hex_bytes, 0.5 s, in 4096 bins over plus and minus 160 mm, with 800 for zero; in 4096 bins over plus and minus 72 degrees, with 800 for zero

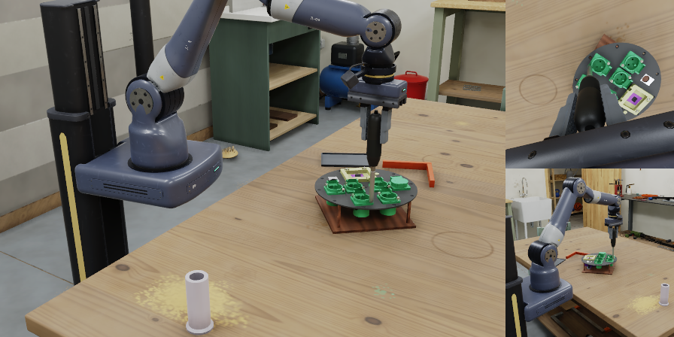R 248 426 1225, 0 100 1, -82 0 57, 31. Base. Camera 652, -1 38 93, 100 2 0

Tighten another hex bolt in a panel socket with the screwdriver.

734724708802803819FFF800800800
